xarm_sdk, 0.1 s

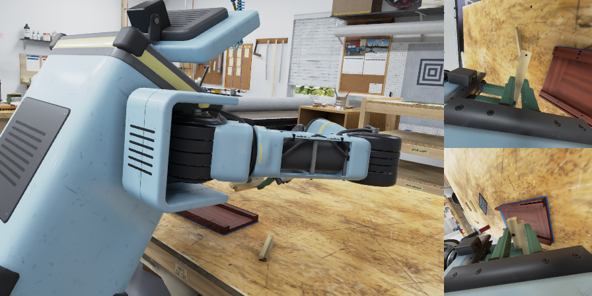R 530 -6 144, 0 71 -71, -1 -71 -70, 27. L 484 8 147, -1 -71 -71, 0 71 -71, 14. Base. Camera -303 -718 447, 67 71 -19, 73 -68 6
right.set_servo_cartesian([529.7, -6.5, 143.6, -135.2, 0.4, -0.2])
right.set_gripper_position(212)
left.set_servo_cartesian([484.2, 7.7, 146.9, -134.8, -0.5, 179.7])
left.set_gripper_position(108)
base.move(0.0, 0.0, 0.0)

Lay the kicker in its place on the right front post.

right.set_servo_cartesian([529.7, -6.5, 143.7, -135.2, 0.5, -0.2])
right.set_gripper_position(344)
left.set_servo_cartesian([484.2, 7.8, 147.0, -134.8, -0.5, 179.7])
left.set_gripper_position(0)
